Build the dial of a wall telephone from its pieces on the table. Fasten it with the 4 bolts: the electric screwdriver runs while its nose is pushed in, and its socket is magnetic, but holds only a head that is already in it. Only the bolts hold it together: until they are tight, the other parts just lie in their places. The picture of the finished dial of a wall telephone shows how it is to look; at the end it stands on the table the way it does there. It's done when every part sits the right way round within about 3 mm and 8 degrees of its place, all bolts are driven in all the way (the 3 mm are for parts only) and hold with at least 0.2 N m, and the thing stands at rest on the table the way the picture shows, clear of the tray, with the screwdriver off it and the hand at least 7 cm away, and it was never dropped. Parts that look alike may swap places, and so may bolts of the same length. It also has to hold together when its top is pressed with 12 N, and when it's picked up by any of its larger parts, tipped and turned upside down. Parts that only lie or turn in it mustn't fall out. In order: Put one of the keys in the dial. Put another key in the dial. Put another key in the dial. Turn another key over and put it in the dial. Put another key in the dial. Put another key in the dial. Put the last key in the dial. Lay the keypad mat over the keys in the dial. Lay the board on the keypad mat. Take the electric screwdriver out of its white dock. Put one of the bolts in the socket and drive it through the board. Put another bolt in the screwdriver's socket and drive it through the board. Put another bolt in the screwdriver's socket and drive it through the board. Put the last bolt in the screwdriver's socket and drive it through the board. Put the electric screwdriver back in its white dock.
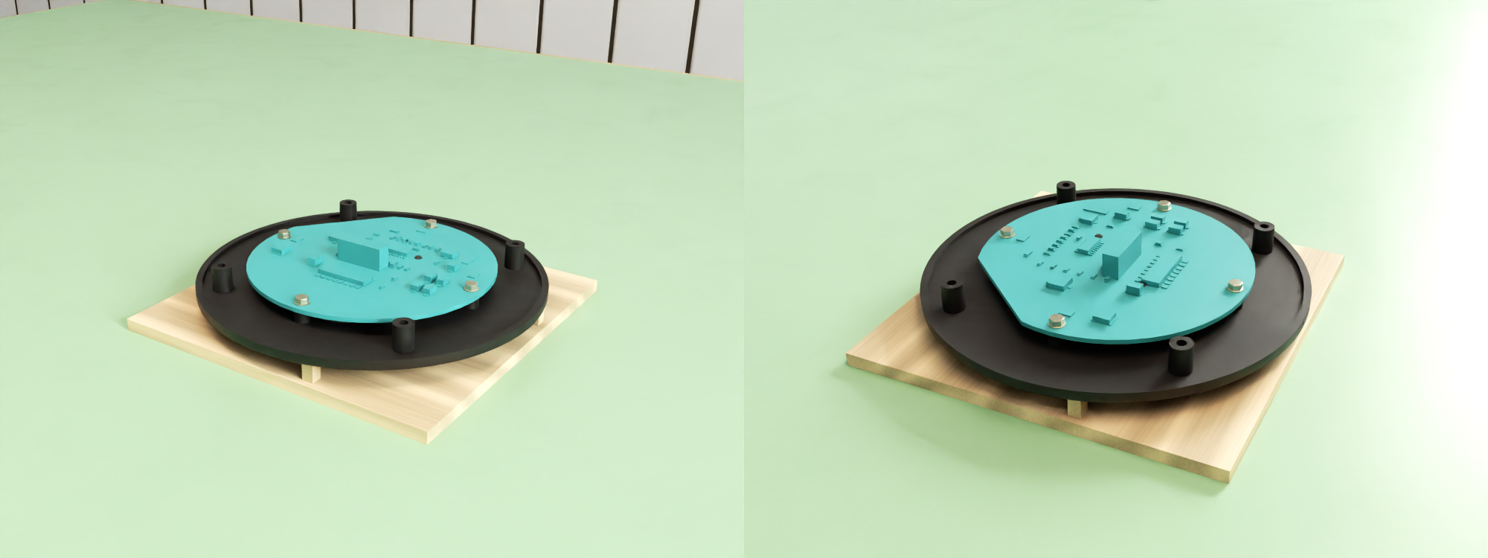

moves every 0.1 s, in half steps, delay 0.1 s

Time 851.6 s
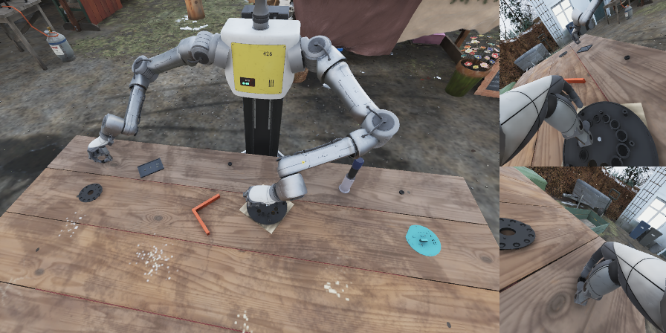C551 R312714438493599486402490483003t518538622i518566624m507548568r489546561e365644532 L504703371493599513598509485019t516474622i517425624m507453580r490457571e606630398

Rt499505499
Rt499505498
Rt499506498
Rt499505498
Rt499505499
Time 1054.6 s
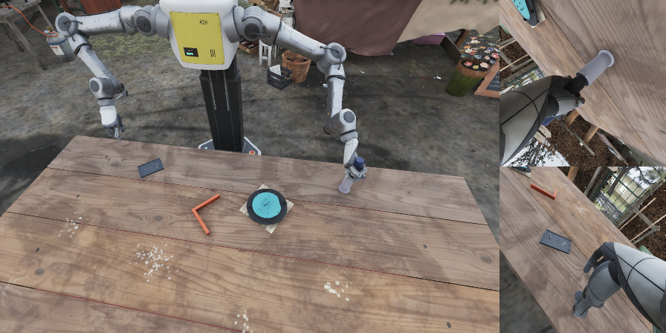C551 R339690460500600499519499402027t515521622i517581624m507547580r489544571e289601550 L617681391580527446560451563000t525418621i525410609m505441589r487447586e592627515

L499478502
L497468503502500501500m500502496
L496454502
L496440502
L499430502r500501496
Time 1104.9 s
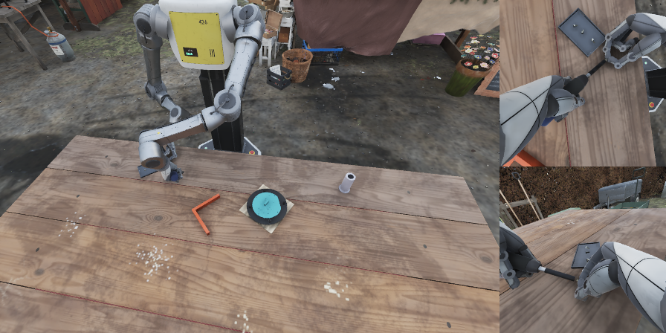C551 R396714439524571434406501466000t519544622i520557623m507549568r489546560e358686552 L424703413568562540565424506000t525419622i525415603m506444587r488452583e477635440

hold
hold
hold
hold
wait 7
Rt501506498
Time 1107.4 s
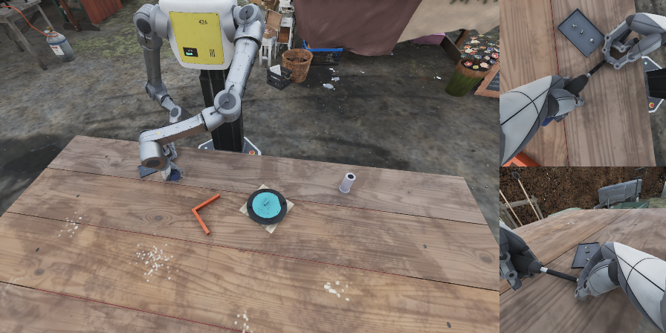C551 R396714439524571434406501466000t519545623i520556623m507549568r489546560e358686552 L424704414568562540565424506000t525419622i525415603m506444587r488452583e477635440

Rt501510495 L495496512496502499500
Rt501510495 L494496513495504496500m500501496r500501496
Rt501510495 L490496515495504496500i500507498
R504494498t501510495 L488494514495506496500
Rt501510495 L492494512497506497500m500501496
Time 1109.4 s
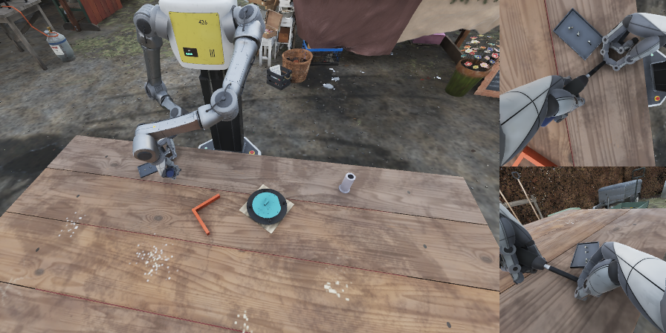C551 R396714440524571434406501466000t519545623i520556624m507549568r489546560e358686552 L421701415573560532561421509000t525419622i525415603m506445586r488453583e475633440

Rt501510495 L502498504
Rt501510495 L504496498
Rt501510495 L505494497
Rt501510495 L505494497
Rt501510495 L503494500
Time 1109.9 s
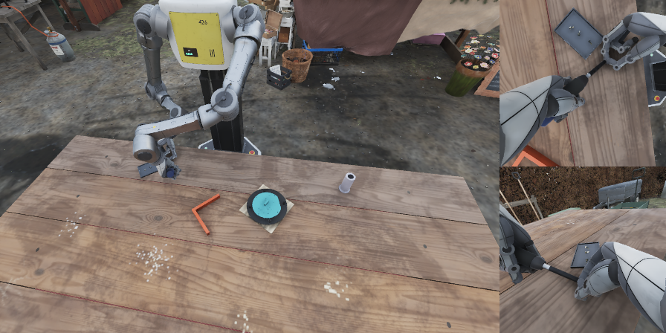C551 R396714439524571434406501466000t519545622i520556623m507549568r489546560e358686552 L422701414573560532561421509000t525419622i525415603m506445586r488453582e475633440

Rt501510495 Li500507498
Rt501510495
Rt501510495
R502498501t500510495
Rt500510495
Rt500510495
Rt500510495
Rt500509496i501493496
Rt500507497i501495497
Rt500506497i501496497
Rt500505498i501497498
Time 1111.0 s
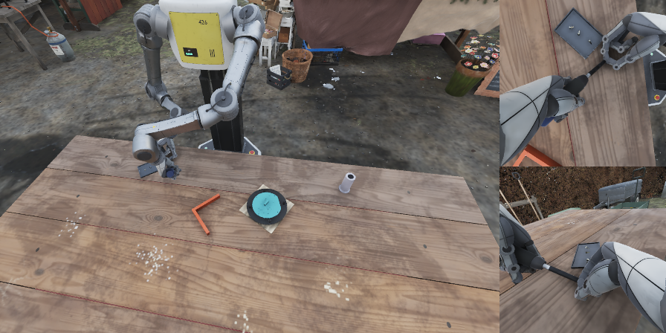C551 R396714439524571434406501466000t519545622i520556623m507549568r489546560e358686552 L422701414574560531561421509000t525419622i525415603m506445586r488453583e475633439

Rt500504498m500500501r500500501
Rt499504498i500497499
Rt499503498m499499502r500499502
Rt499503498i500498499m499499503r500499502
Rt499503499r500499502
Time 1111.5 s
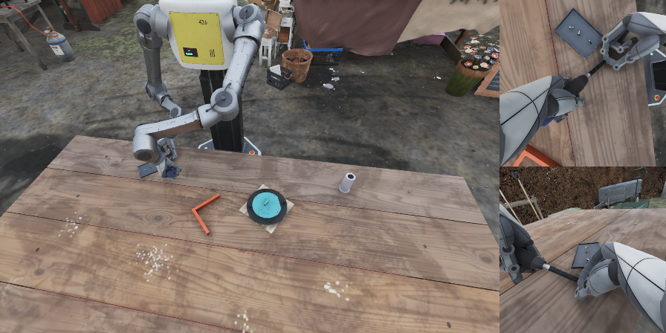C551 R396714439524571434406501466000t519544622i520556623m507548569r489546562e358686552 L422701414574560531561421509000t525419622i525415603m506445586r488453583e475633439

Rt499503499m500500502r500500502
Rt499503499m500500502r500500502
Rt499503499
Rt499503499 L503496500
Rt499503499m500500501 L504494495
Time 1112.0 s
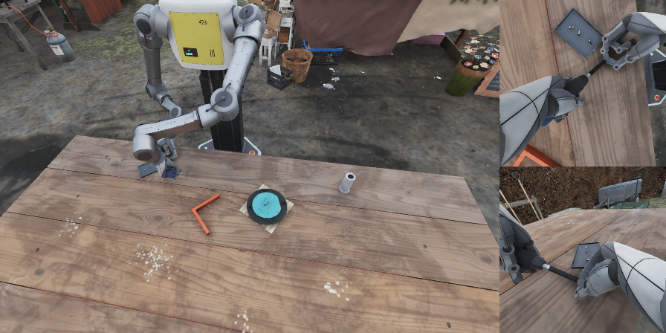C551 R396714439525571434406501466000t519544622i520556623m507547572r489545564e358686552 L422701414574560531561421509000t525419622i525415603m506445586r488453583e475633439

Rt499503498 L508494491500500503500
Rt499503498m500500501 L513498488503496505500
Rt499503499 L517502483508494507500
R502500501t500502500r500499501 L520502480509494508500
L516500485506496508500
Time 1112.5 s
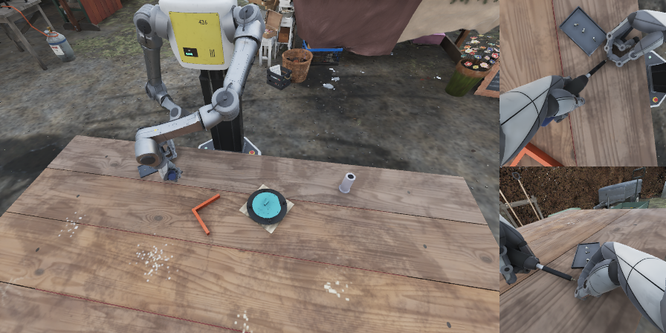C551 R396714439524571434406501466000t519546622i520556623m507547573r489545565e358686552 L424701411571561536563422507000t525419622i525415603m506445586r488453582e476632439

hold
hold
hold
hold
hold
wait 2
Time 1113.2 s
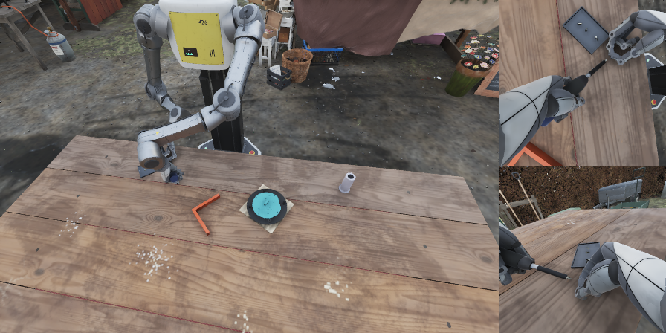C551 R396714439524571434406501466000t519546622i520556623m507547573r489544565e358686552 L425701409569562538564424507000t525419622i525415603m506445586r488453582e477632439

hold
hold
hold
hold
hold
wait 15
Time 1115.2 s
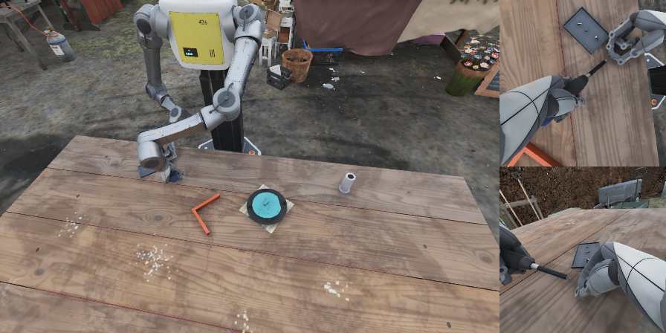C551 R396714439524571434406501466000t519546622i520556623m507547573r489544565e358686552 L425701409569562538564424507000t525419622i525415603m506445586r488453582e477632439

hold
hold
hold
hold
hold
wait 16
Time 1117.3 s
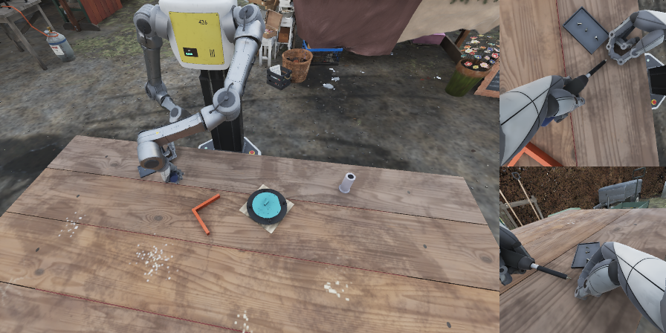C551 R396714439524571434406501466000t519546622i520556623m507547573r489544565e358686552 L425701409569562538564424507000t525419622i525415603m506445586r488453582e477632439

hold
hold
hold
hold
hold
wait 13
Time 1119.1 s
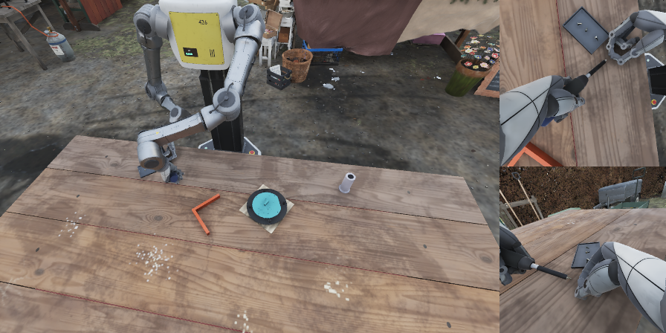C551 R396714439524571434406501466000t519546622i520556623m507547573r489544565e358686552 L425701409569562538564424507000t525419622i525415603m506445586r488453582e477632439

L504490501
L510472498497502500500e511484488
R502492501m500500501 L523454489493506499500
R499478502t500497500i500502500m500500502r500500502 L542438476486510498500e552464471
R487464499502502501500t499493500i499506500r500499505 L562434466479512497500
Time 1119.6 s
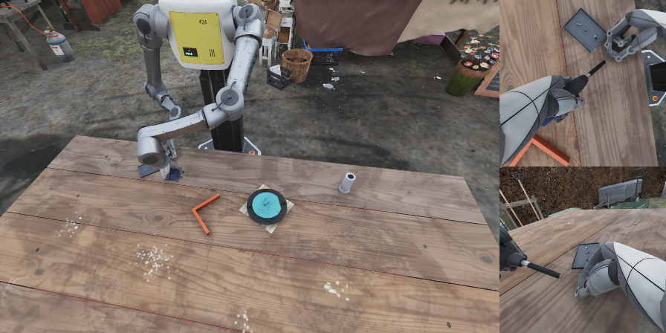C551 R396713439525571434406501466000t519546622i520556623m507547573r489544565e358685552 L429695407571562533564423508000t525419622i525415603m506445586r488454582e481630436

R468452494507508501500t499491500i499508500m500500502r500499506e496502478 L571440459476514497500
R452454487513516503500m500500502 L577448458476516494500
R441472483520522504500m500500502 L578454460476518494500
R438494480523526504500i500501501m500500502e517504451 L578458462476518494500
R441510483521526503500m500500502 L581464465476516494500
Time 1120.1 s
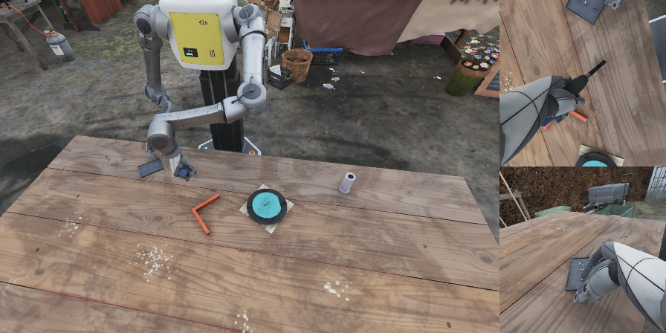C551 R385705436516578440403503478003t517537622i519565623m507547576r489543572e359686546 L448681395576564508563424516000t525419622i525415603m506445586r488454582e501621431

R448520486519522503500m500500502 L581466465476516494500
R463528491513516503500m500500502 L581470465476516494500
R477524496506508502500m500500502 L580472467477514496500
R492514501 L580478469477514496500e573476511
L582480471477514496500
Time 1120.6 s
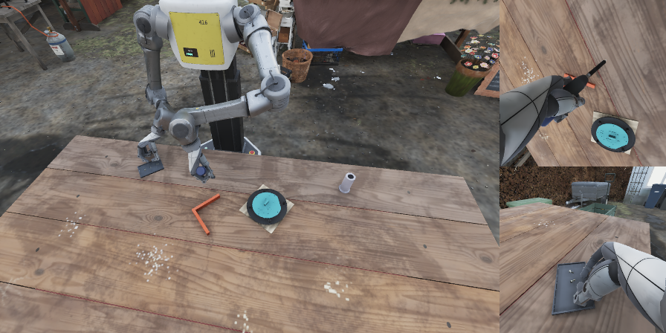C551 R374711433507585448400503492003t517537622i519565624m507546579r489543572e361687540 L469674384578560483562425524000t525419622i525415603m506445586r488454582e522615431

L582482471477514496500
L585486470480514496500
L585490470480514496500
L586492469481512497500
L586494469484510497500
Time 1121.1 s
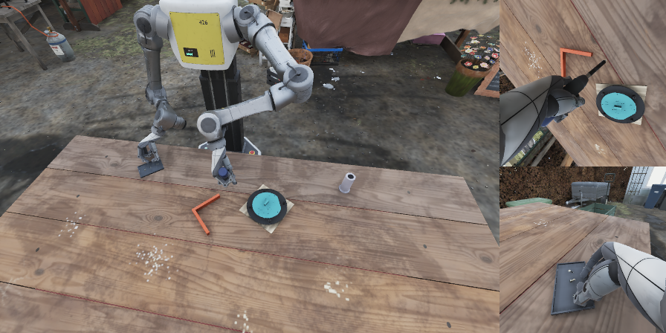C551 R374711433507585448400503492003t517537622i519565624m507547580r489543572e361687540 L491670375577551462562428531000t525419622i525415603m506445586r488454582e542611437

L586500466486508498500
R499498502 L586508463490506499500
L579516465496504499500
L559520472
L536518484e508500507
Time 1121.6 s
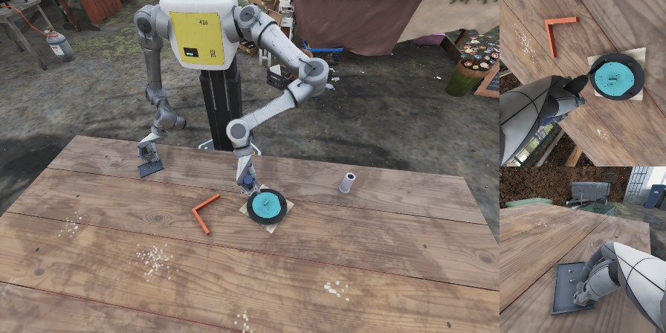C551 R374711433507585448400503492003t517537622i519565624m507547580r489543572e361687540 L513672364576545454562430534000t525419622i525415603m506445586r488454582e556609445

Re495498493 L512508495
hold
hold
hold
L499496502
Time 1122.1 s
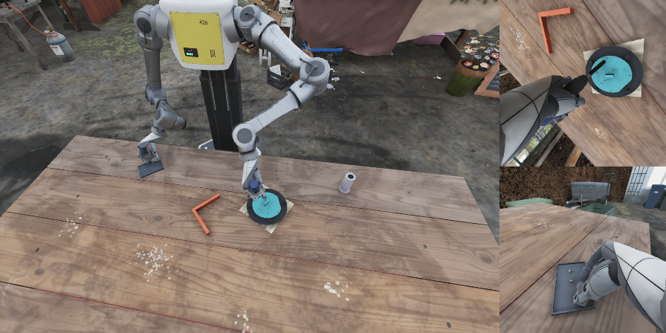C551 R374711433507585448400503492003t517537622i519565624m507547580r489543572e361687539 L516675363576545454562430534000t525419622i525415602m506445586r488454582e557610446

hold
hold
hold
hold
hold
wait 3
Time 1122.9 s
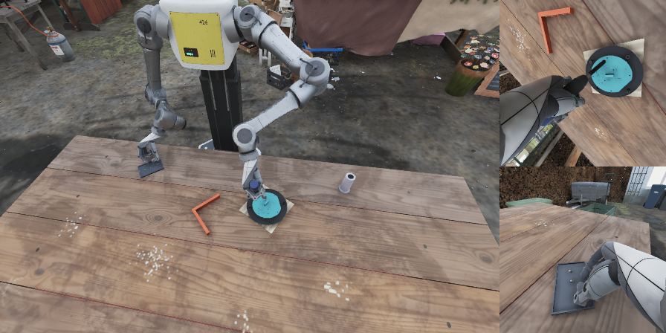C551 R374711433507585448400503492003t517537622i519565624m507547580r489543572e361686539 L517675363576545454563430534000t525419622i525415602m506445586r488454582e557610446

hold
hold
hold
hold
hold
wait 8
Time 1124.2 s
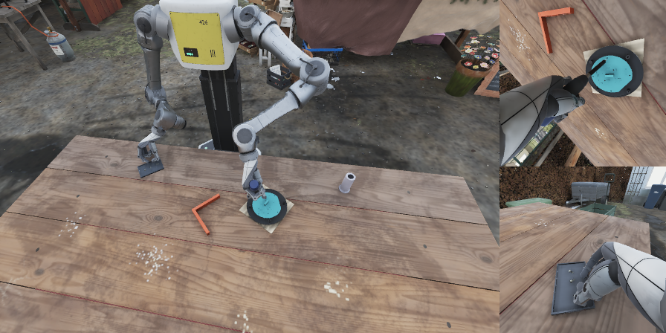C551 R374711433507585448400503492003t517537622i519565624m507547580r489543572e361686539 L517675363576545454563430534000t525419622i525415602m506445586r488454582e557610446

hold
hold
hold
hold
hold
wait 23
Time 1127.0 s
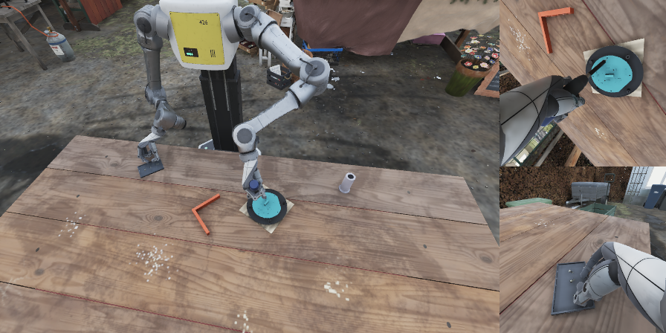C551 R374711433507585448400503492003t517537622i519565624m507547580r489543572e361686539 L517675363576545454563430534000t525419622i525415602m506445586r488454582e557610446

hold
hold
hold
hold
hold
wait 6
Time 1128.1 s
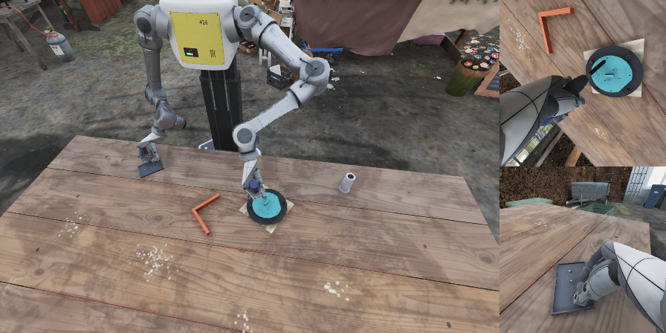C551 R374711433507585448400503492003t517537622i519565624m507547580r489543572e361686539 L517675363576545454563430534000t525419622i525415602m506445586r488454582e557610446

hold
hold
hold
hold
hold
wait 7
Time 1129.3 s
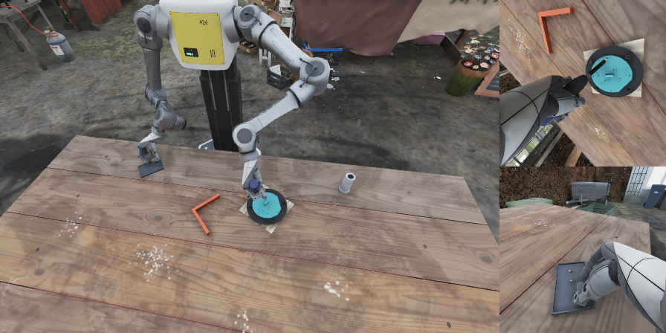C551 R374711433507585448400503492003t517537622i519565624m507547580r489543572e361686539 L517675363576545454563430534000t525419622i525415602m506445586r488454582e557610446

hold
hold
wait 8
L499500504
L499504504
L499508504502500501500i500507498
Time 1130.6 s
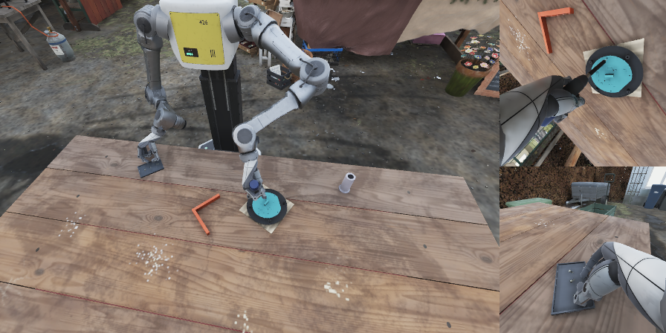C551 R374711433507585448400503492003t517537622i519565624m507547580r489543572e361686539 L517675363576545454563430534000t525419622i525415602m506445586r488454582e557610447

L497508503
L497506503
L499502502
L500502503
L499502504
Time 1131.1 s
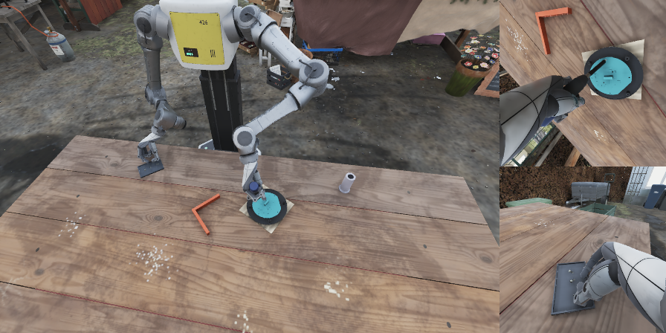C551 R374711433507585448400503492003t517537622i519565624m507547580r489543572e361686539 L516678363576546454563429533000t525419622i525415602m506445586r488454582e557611446

L499502504
L499500502
L498498499
L500498497
L500494506493500502500
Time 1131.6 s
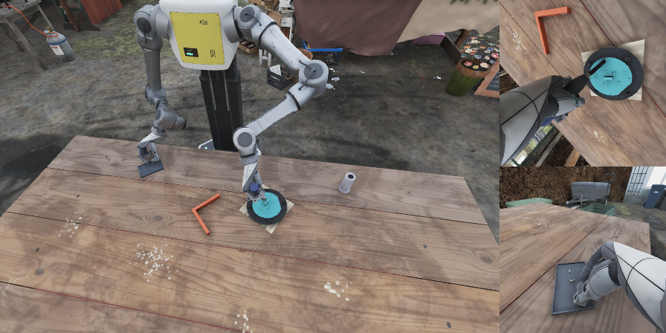C551 R374711433507585448400503492003t517537622i519565624m507547580r489543572e361686539 L516679363576546454563430533000t525419622i525415602m506445586r488454582e557612446

L503490521480500504500
L505488537470500503500
L506488542468500503500m500501496
L506490542468500503500
L506494542469500505500
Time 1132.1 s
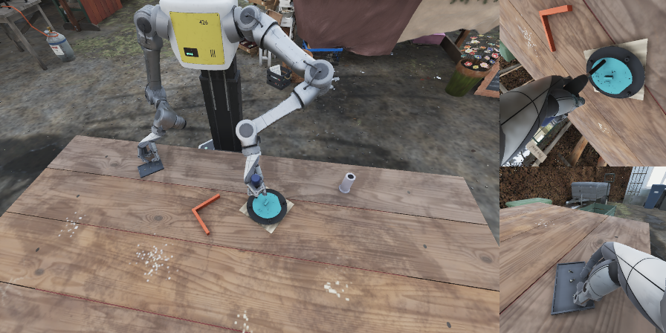C551 R375711433507585448400503492003t517537622i519565624m507547580r489543572e361686539 L518676369575538445565440547000t525419622i525415602m506445586r488454582e563615453

L504496535475500504500e522516527
L500498521
hold
L497498503
hold
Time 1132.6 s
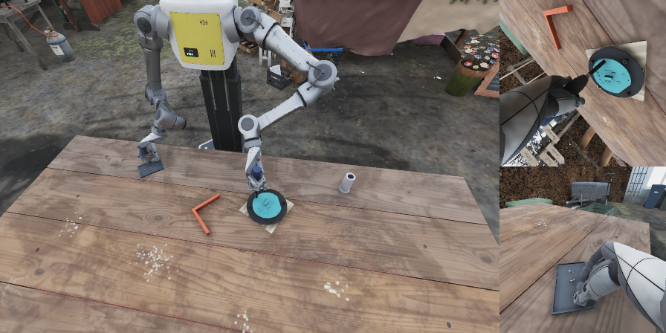C551 R374711433507585448400503492003t517537622i519565624m507547580r489543572e361687539 L518676374574532440566449555000t525419622i525415602m506445586r488454582e568618458

L500498503500500500500
hold
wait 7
Lr500501495
hold
hold
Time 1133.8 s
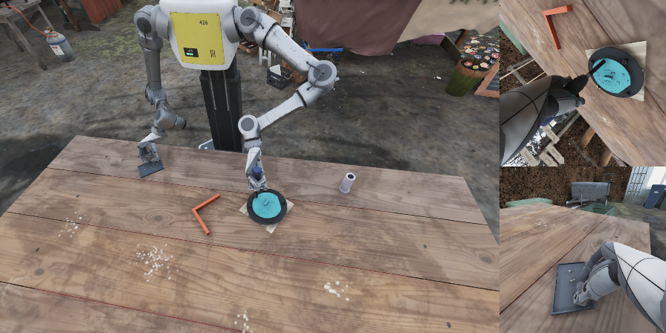C551 R374711433507585448400503492003t517537622i519565624m507547580r489543572e361687539 L518676374574532440566449555000t525419622i525415602m506445586r488454582e568618459

hold
hold
hold
hold
hold
hold
L497496503
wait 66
L500498503
L500498503498500499500
L500500503
L500504503
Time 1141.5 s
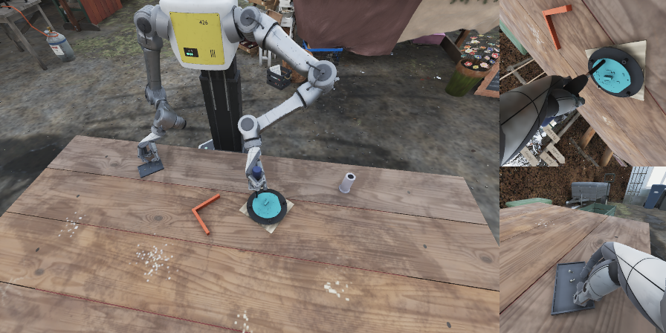C551 R374711433507585448400503492003t517537622i519565624m507547580r489543572e361687539 L518676374574531440566449555000t525419622i525415602m506445586r488454582e568618459

L502506501
L503508500
hold
L502506501
Lm500501496
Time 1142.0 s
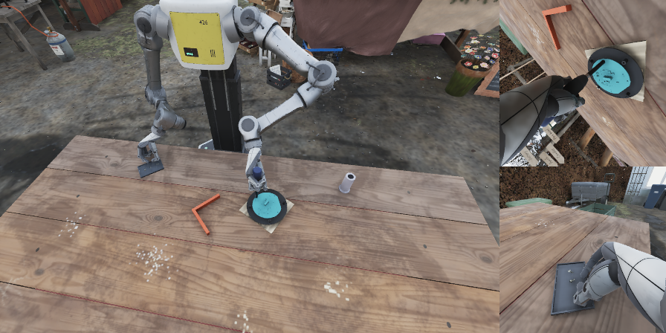C551 R374711433507585448400503492003t517537622i519565624m507547580r489543572e361687539 L519677374574532440566449555000t525419622i525415602m506445586r488455582e568619459

L502504504
L502504504
L500504503
L499506502
hold
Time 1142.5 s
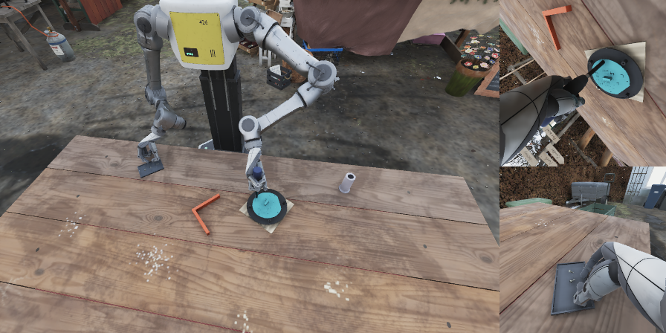C551 R374711433507585448400503492003t517537622i519565624m507547580r489543572e361687539 L519677374573532440567449555000t525419622i525415602m506445586r488455582e568619459

L500504500
L502504501
L503504503
hold
hold
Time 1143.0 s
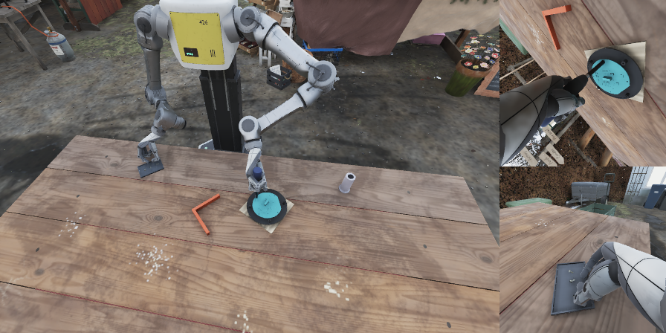C551 R374711433507585448400503492003t517537622i519565624m507547580r489543572e361687539 L519677374573532440567449555000t525419622i525415602m506445586r488455582e568619459

hold
hold
L500506503
hold
L502506501
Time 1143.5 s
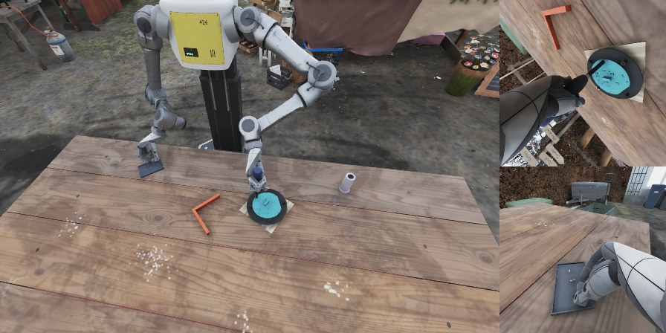C551 R374711433507585448400503492003t517537622i519565624m507547580r489543572e361687539 L519678374573532440567449555000t525419622i525416602m506445586r488455582e568619459

hold
hold
hold
L500504503
hold
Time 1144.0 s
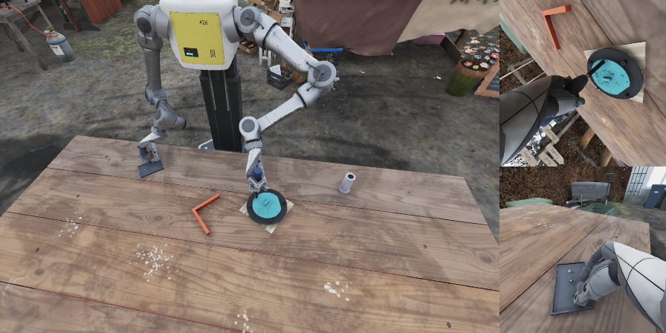C551 R374711433507585448400503492003t517537622i519565624m507547580r489543572e361687539 L519678374573532440567449555000t525419622i525416602m506445586r488455582e568619459

L500506503
L502506501
hold
hold
L500506503
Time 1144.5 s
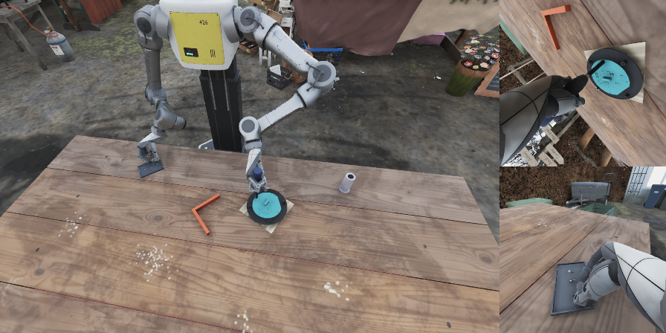C551 R374711433507585448400503492003t517537622i519565624m507547580r489543572e361687539 L519678374573532440567449555000t525419622i525416602m506445586r488455582e568619459

hold
hold
Li500507498m500501496r499500495
hold
hold
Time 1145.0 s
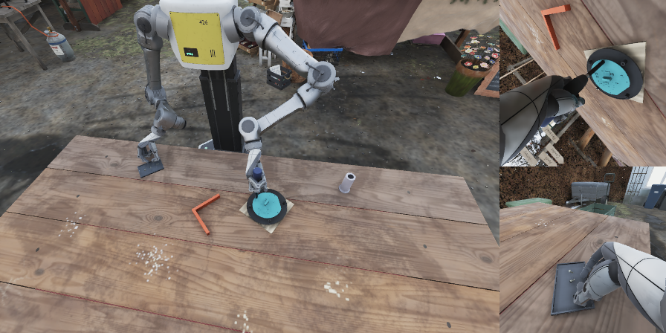C551 R374711433507585448400503492003t517537622i519565624m507547580r489543572e361687539 L519678374574532440567449555000t525420622i525416602m506446585r488456581e568620459

hold
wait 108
L501502496505500497500
L499500486513500498500
L497502476522500496500
L495506469529500494500
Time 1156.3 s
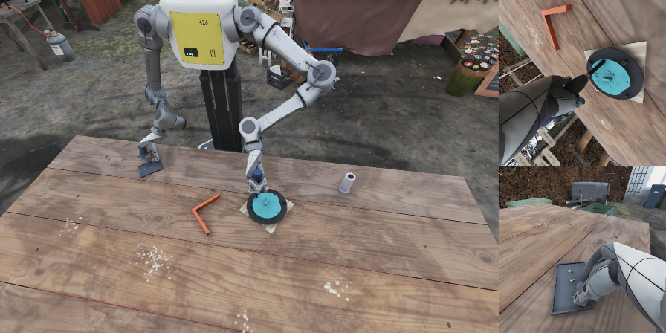C551 R374711433507585448400503492003t517537622i519565624m507547580r489543572e361687539 L519678372574536443567446552000t525420622i525416602m506446585r487456581e567618458

L494508465532500494500
L492508466532500494500
L492508469531500492500
L491508471528500493500
L491502476527500494500
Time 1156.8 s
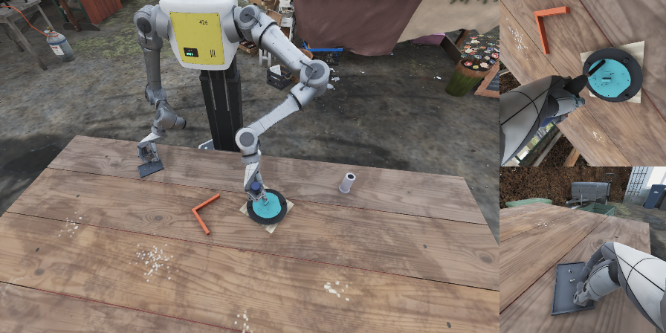C551 R374711433507585448400503492003t517537622i519565624m507547580r489543572e361687539 L517681363576547455564431534000t525420622i525416602m506446585r487456581e558613448

L493494481522502496500
L493480481515502498500
L492464479510500498500e472474478
L493460481506500500500
L495462485
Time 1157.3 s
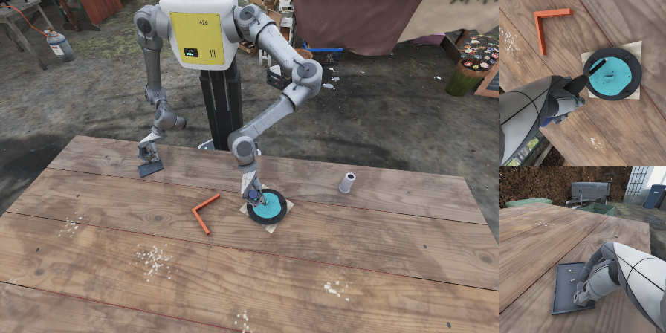C551 R375711433507585448400503492003t517537622i519565624m507547580r489543572e361687539 L516678357577551462561424522000t525420622i525416602m506446585r487456581e550608441

L497474492
hold
hold
L499496502
hold
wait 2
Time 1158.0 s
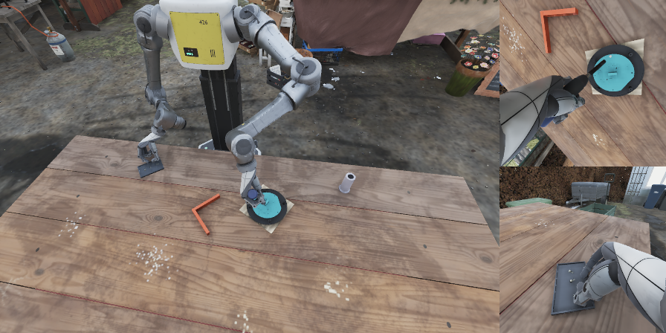C551 R374711433507585448400503492003t517537622i519565624m507547580r489543572e361686539 L515674355577552462561424522000t525420622i525416602m506446585r487456581e548606439

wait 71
R497498500500496500500
R494498498500490500500
R490498496500480500500
R489498498500472500500
R489498498500466500500
R491496498498464499500e431476511
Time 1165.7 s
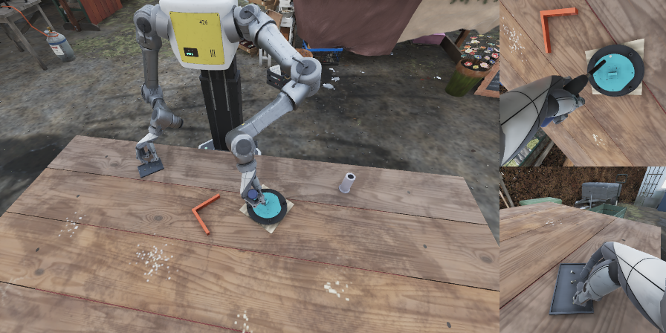C551 R373711432513585450402502479003t517537622i519565624m507547580r489543572e354685541 L515674355577552462561424522000t525420622i525416602m506446585r487456581e548606439

R491496498498462499500
R491496498500462500500
R491498498500462500500
R491498498498462499500
R491498498500462497500
